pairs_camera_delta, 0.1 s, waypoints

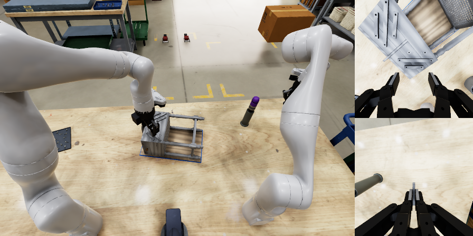R 576 -81 929, -12 63 77, 99 8 8, 4. L -124 44 769, -1 64 77, 69 57 -46, 61. Camera 821, 0 -63 -77

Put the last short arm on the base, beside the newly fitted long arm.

R: position x=-52 y=-40 z=-64 rotation rx=-0.5 ry=-2.6 rz=+1.5 grip=-4 | L: position x=+0 y=+0 z=+0 rotation rx=+0.1 ry=+0.9 rz=-0.1
